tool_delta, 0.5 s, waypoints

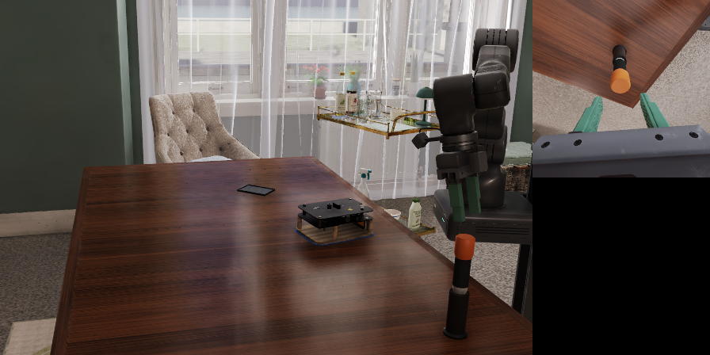R 392 379 1110, 16 97 -16, 69 0 73, 56. Base. Camera 1403, 0 27 96, 100 -1 0

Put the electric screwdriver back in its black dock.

R498500492500500500500 B500500500
